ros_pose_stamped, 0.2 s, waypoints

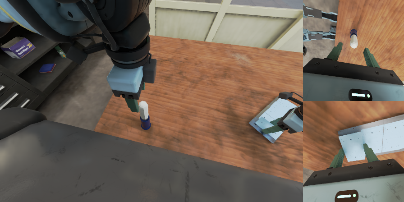R 452 -473 798, -1 1 -100, 71 -70 -1, 59. L 344 86 1013, 0 0 -100, 100 5 0, 66. Base. Camera 198 15 1244, 51 12 -85, 22 -97 0
right_pose: {position: {x: 0.4524, y: -0.4731, z: 0.7979}, orientation: {x: -0.922, y: -0.387, z: 0.004, w: 0.006}}
right_gripper: {position: 0.0588}
left_pose: {position: {x: 0.3437, y: 0.0862, z: 1.0127}, orientation: {x: 0.688, y: 0.726, z: -0.001, w: 0.000}}
left_gripper: {position: 0.0657}
base: {forward: 0.0000, left: 0.0000, turn_left: 0.000}

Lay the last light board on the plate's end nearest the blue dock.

right_pose: {position: {x: 0.4531, y: -0.4742, z: 0.7912}, orientation: {x: -0.922, y: -0.387, z: 0.003, w: 0.013}}
right_gripper: {position: 0.0559}
left_pose: {position: {x: 0.3437, y: 0.0862, z: 1.0127}, orientation: {x: 0.687, y: 0.727, z: -0.001, w: 0.000}}
base: {forward: 0.0000, left: 0.0001, turn_left: 0.000}
